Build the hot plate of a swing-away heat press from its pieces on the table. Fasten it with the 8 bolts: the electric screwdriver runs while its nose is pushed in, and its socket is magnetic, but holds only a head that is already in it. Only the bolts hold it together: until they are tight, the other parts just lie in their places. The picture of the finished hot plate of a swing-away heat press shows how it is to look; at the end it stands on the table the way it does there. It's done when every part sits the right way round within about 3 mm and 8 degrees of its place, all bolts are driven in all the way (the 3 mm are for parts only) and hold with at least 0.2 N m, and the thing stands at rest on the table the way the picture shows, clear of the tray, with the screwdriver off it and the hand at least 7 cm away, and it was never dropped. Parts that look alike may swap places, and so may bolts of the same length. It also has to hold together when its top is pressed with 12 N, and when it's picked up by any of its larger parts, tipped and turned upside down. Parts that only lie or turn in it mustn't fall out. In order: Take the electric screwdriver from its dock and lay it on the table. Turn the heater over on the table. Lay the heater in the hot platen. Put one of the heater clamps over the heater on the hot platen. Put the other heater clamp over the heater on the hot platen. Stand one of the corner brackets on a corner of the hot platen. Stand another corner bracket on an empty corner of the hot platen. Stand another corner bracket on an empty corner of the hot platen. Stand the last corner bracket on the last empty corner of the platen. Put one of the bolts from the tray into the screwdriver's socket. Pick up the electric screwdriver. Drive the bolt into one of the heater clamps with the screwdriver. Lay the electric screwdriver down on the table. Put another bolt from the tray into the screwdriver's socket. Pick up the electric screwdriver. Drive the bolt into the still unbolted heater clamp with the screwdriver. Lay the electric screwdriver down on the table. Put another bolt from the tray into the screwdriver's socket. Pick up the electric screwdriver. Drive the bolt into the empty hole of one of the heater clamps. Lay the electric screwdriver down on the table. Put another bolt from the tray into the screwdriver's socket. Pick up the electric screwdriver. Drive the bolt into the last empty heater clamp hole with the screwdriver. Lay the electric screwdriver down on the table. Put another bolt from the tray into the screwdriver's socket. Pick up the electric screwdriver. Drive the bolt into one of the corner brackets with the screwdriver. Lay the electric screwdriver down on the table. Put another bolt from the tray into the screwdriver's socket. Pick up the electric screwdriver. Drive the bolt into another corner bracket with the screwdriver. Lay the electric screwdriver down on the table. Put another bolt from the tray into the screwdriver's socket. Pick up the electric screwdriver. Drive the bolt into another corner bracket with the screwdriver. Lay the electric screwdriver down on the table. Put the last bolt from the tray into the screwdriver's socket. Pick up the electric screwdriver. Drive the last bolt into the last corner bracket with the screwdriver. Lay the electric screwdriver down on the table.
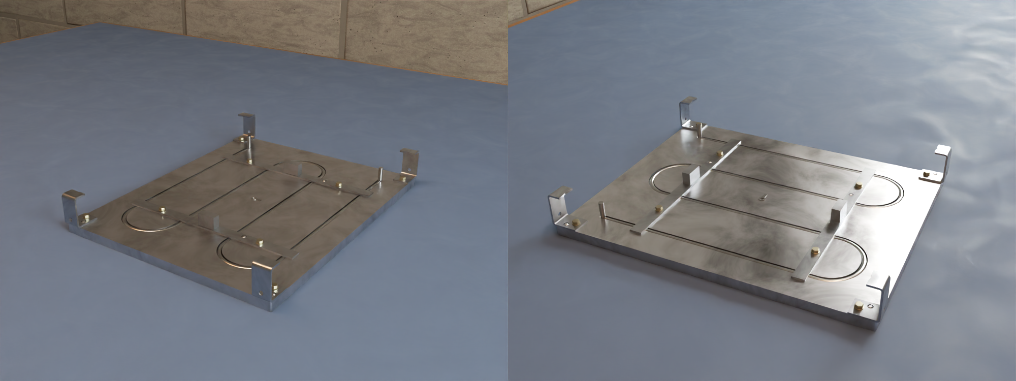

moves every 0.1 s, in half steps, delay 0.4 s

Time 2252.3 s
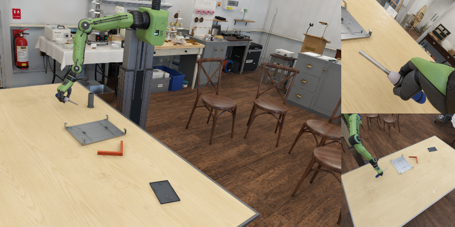C524 R357708714497600506446503416006t515537622i522558624m507558622r490543556e374595765

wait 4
Rm499488493
hold
hold
Rm498489493
Rt501520492
R500500500
R498506498498498502500m500488493
R496518497495498503500
R498530498495496503500
R502536498495496503500m498489494
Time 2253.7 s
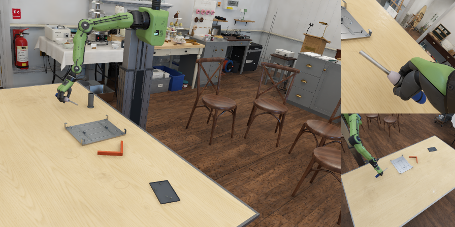C524 R357708714497600506446503416006t515537622i522559624m505558622r490543556e374595765

R507534497497496504500m498489494
R507530497
R505524497m500488493
R502520498
